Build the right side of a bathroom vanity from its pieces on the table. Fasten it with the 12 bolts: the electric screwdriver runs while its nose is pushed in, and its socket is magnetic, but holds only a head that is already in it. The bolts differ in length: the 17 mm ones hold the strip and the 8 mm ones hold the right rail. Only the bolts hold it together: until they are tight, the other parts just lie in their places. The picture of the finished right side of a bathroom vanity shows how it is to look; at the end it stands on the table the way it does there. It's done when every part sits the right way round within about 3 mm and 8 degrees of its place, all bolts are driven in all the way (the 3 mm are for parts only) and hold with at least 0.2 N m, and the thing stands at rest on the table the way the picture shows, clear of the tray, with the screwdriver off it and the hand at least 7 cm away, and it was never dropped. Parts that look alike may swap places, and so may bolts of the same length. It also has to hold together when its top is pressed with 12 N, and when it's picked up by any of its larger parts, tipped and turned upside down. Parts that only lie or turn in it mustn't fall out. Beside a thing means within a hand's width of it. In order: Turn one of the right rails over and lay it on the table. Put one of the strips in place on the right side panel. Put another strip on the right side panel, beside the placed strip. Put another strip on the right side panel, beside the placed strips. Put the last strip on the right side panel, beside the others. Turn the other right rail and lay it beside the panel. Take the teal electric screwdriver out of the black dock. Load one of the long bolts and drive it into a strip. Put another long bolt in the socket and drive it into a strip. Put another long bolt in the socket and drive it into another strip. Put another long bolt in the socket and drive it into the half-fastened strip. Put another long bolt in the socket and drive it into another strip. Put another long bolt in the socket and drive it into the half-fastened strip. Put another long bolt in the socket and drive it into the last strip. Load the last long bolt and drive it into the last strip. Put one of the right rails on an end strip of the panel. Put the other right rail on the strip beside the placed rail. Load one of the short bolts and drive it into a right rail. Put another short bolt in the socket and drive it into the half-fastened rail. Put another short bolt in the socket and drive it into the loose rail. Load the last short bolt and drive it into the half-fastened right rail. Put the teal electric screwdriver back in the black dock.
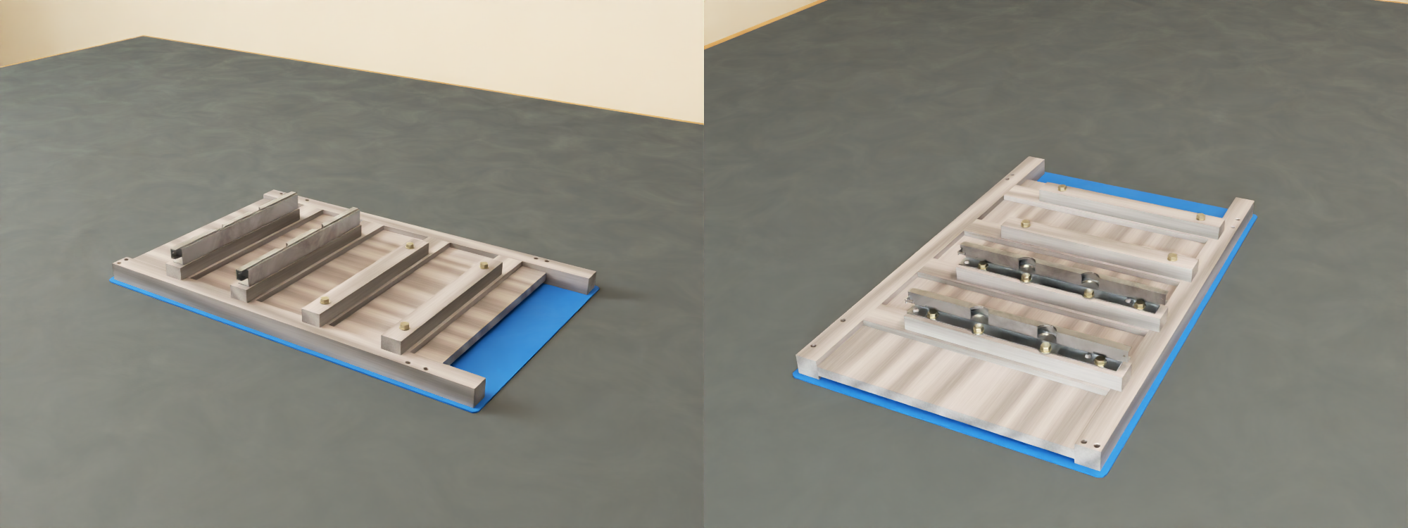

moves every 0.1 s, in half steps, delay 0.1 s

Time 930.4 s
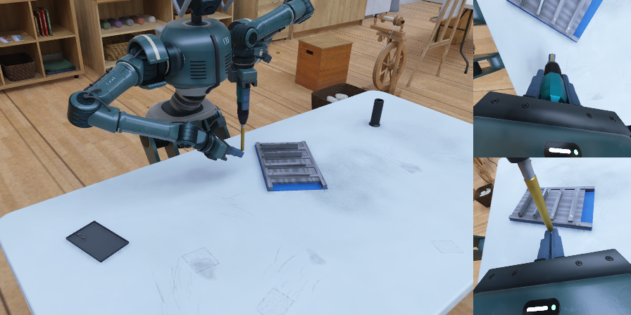C530 R507682564576550541548499412001e394631534 L505639564501600499537499407033e551576624

L500500500501472502500
L500498500500494500500
L498496501500506500500
L498494501
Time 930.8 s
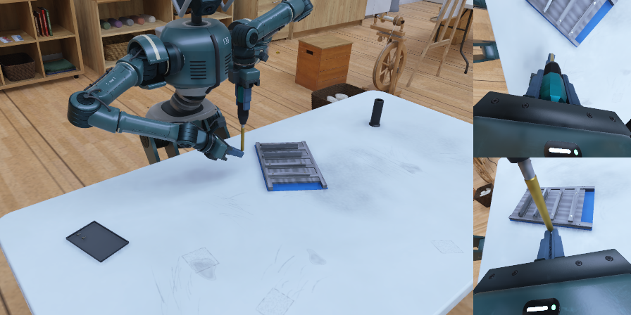C530 R507682564576550541548499412002e394631534 L506639564501600499549499413033e550574625

hold
hold
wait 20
R500502500500500500514
R500502500500500500507
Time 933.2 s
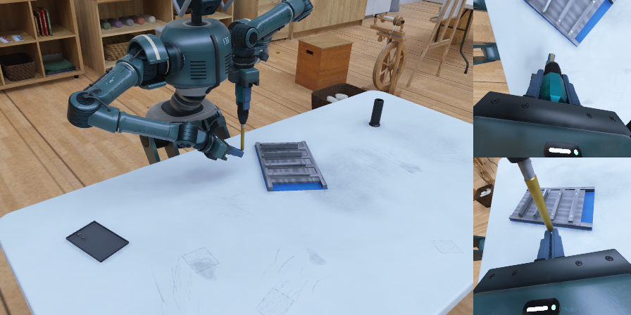C530 R507682564576550541548499412002e394631534 L505639564501600499548499412033e550574625

hold
R496496498
R487490494
R477486488501502502500 L500496500
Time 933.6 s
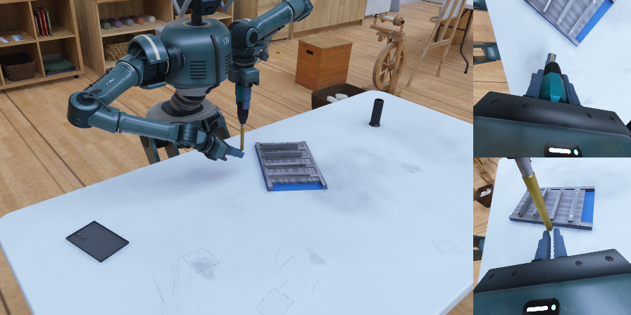C530 R506682564576550541548499412008e393631534 L505639564501600500548499412033e550574625

R468486482503504505500 L501492502
R461490474510508513500 L507494512
R460494468514514520500 L517500525
R457496463517518525500 L532510546
